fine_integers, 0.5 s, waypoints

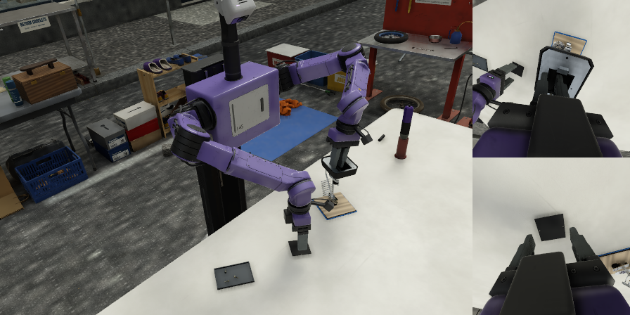R 522 -186 812, 0 0 -100, -80 60 0, 72. L 491 44 966, -8 -18 -98, 39 90 -20, 17. Base. Camera 1079 -856 1700, -65 52 -55, 67 74 -9
52243,-18588,81165,-14071,28075,61,7212,49149,4359,96567,-6217,-30196,3049,1718,0,0,0

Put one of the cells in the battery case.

52248,-18562,81162,-14075,28077,58,7212,49111,4656,99073,-6209,-30208,3053,1713,-1,2,4
